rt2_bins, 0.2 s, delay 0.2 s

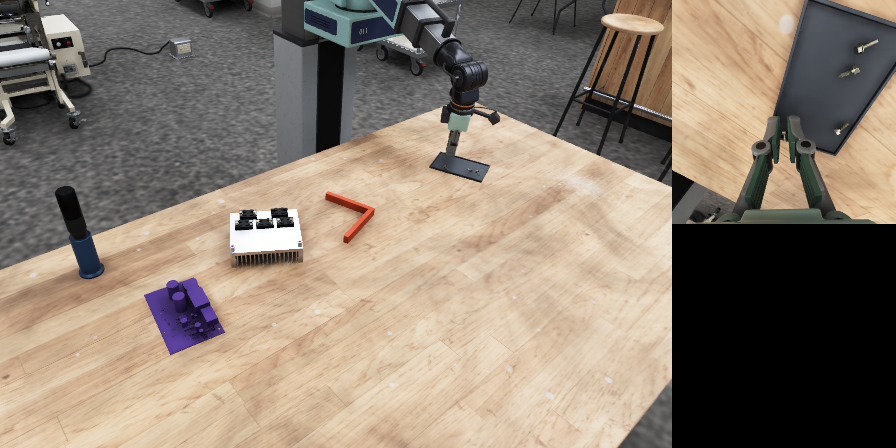R 590 -107 32, -10 8 -99, 65 -75 -13, 8. Base. Camera 1339 -1187 723, -59 52 -61, 64 77 4

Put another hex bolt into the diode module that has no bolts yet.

0 127 117 152 132 123 128 254 128 128 128
